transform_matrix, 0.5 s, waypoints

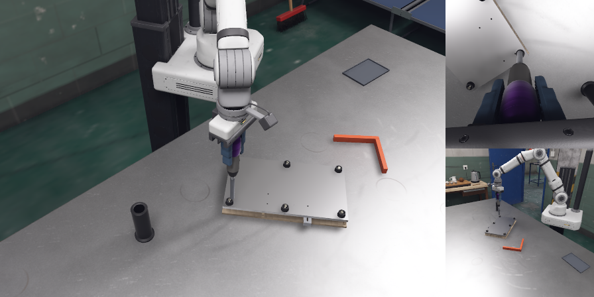R 266 -513 972, 1 0 -100, -30 -95 0, 34. Base. Camera 449 -1152 1651, -22 67 -71, 95 31 0
matrix: 0.952 -0.305 0.012 0.266 -0.305 -0.952 0.000 -0.513 0.012 -0.004 -1.000 0.972; gripper: 0.034
base: 0.000 0.000 0.000

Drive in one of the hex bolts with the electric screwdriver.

matrix: 0.951 -0.306 0.042 0.252 -0.306 -0.952 -0.006 -0.510 0.042 -0.007 -0.999 0.966; gripper: 0.000
